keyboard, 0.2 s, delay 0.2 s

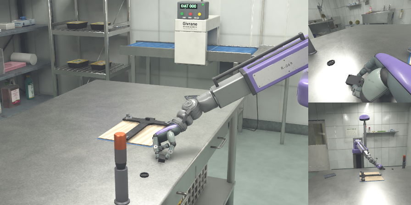R 26 637 1461, -4 72 -69, -100 0 5, 3, tips 15 31 121, 16 65 123, 7 33 75, -8 29 68, -17 30 60. Base. Camera 652, 0 28 96, 100 1 0

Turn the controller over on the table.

> r4 i8 x3 ring 0 1 0
